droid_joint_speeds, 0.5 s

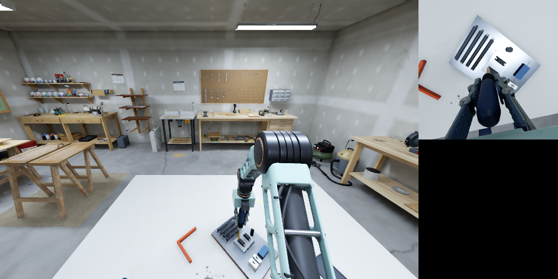R joints 3 38 0 102 0 40 -3, 528 -28 189, 0 0 -100, 0 -100 0, 29. Torso joints 436. Base. Camera 12 135 851, 93 0 -37, 0 -100 0

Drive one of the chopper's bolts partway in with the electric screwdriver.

[0.01, -0.01, 0.00, 0.02, 0.00, -0.01, -0.01, 0.89, 0.000, 0.000, 0.000, 0.000]
